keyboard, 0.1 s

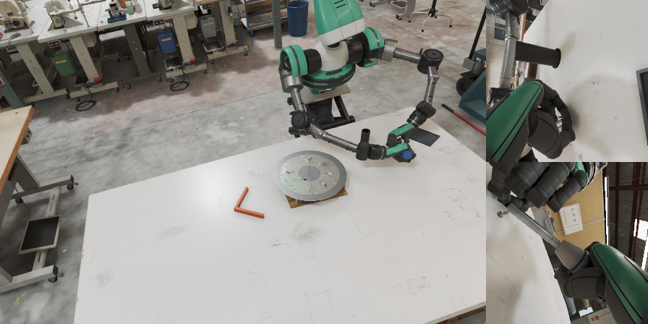R 597 1019 1056, 68 59 -44, 73 -55 39, 0, tips 35 64 103, 20 37 69, 6 36 69, -9 31 64, -21 30 62. L 575 1064 1189, -11 85 -51, 98 0 -20, 0, tips 17 -40 106, 19 -49 107, 7 -44 66, -10 -42 59, -21 -41 53. Base. Camera 1064, -8 66 75, 99 13 0

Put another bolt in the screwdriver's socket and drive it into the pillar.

L> thumb 0 -2 -1 middle 0 -1 -2 ring 0 -1 -2 little 0 -1 -2
